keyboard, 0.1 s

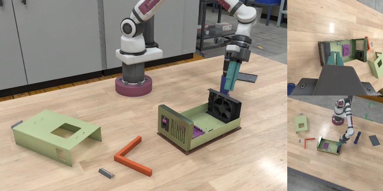R 293 424 933, -23 89 -38, -83 -39 -39, 6. Camera 583, 0 44 90, 100 0 0

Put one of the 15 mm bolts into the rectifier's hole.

> a5 f4 s8 e3 l3 x6
